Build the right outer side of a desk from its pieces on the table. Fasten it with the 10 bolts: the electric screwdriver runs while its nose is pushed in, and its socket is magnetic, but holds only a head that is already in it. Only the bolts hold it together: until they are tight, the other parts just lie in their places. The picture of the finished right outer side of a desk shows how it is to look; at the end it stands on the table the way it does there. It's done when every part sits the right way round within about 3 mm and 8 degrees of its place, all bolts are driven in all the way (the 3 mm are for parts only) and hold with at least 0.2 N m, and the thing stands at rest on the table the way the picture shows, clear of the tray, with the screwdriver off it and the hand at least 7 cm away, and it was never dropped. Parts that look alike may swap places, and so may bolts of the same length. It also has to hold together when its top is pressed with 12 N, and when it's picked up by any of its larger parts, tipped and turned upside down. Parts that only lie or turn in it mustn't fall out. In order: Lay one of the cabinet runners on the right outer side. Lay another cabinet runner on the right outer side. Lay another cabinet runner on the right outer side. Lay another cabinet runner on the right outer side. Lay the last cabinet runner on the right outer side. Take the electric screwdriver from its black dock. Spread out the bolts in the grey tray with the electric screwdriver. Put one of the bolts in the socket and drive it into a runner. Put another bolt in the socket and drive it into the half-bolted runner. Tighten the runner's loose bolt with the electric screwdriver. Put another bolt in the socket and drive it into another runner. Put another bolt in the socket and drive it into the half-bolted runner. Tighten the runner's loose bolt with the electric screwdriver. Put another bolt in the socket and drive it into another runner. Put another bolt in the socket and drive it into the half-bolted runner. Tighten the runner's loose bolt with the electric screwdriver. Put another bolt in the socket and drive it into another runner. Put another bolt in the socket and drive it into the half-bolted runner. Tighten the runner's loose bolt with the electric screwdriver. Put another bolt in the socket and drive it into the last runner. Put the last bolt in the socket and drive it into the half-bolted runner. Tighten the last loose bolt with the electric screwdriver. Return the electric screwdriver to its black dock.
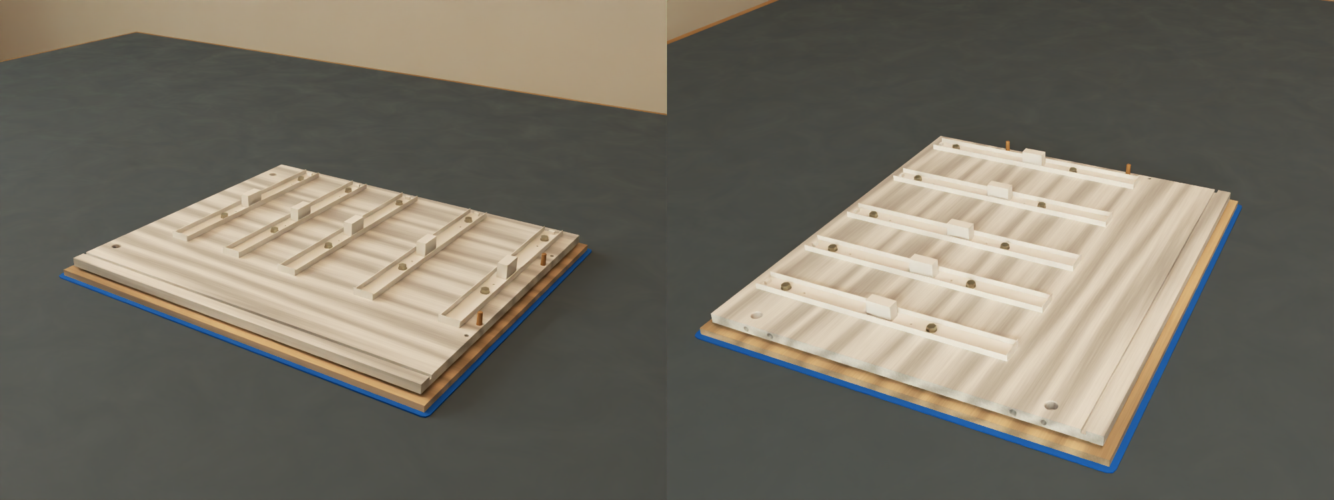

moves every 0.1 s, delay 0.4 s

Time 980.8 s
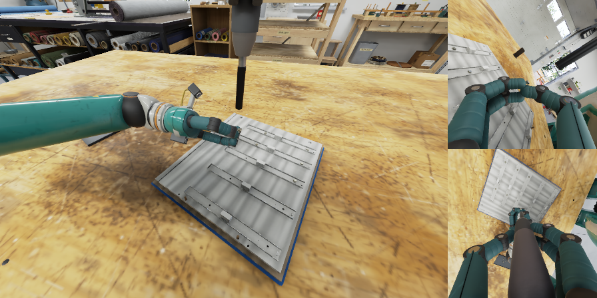C545 R505498307498600495494495400021t500481643i512521646m488518646e570436272 L507546305595506470485423437000t500506628i512496630m488496630e401523270 E515545

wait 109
R501500500500502500500
R501502500500504500500
R502507499501508500500
R504514498501513500500
R505516498500514500500
R503513499500510500500
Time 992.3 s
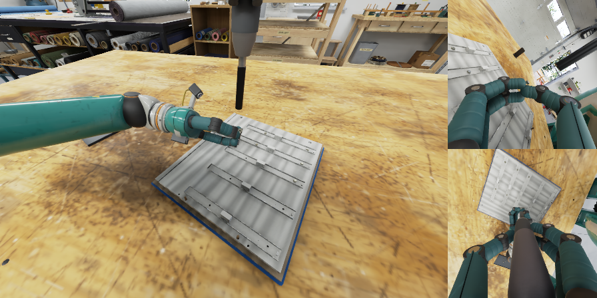C545 R505498307498600495493495400021t500481643i512521646m488518646e571436272 L507546305595506470485423438000t500506628i512496630m488496630e402523270 E515545

R501509500500506500500
R500506500
R499504500
hold
hold
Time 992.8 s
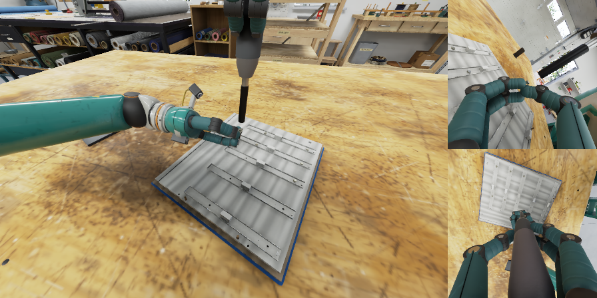C545 R506504306497600497474496404021t500481643i512521646m488518646e573438272 L507546305595506470485423438000t500506628i512496630m488496630e402523270 E515545

R500499499
hold
hold
hold
hold
